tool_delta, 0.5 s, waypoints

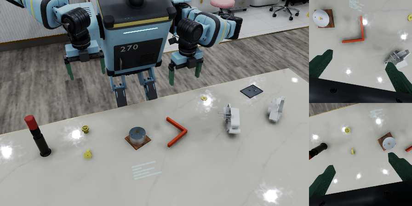R -257 538 775, 0 100 0, 94 0 33, 110. L 123 580 803, 0 100 3, 90 -2 43, 110. Camera 910, 0 67 75, 100 0 0

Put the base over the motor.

R500500499500500500500 L437623607485513436500
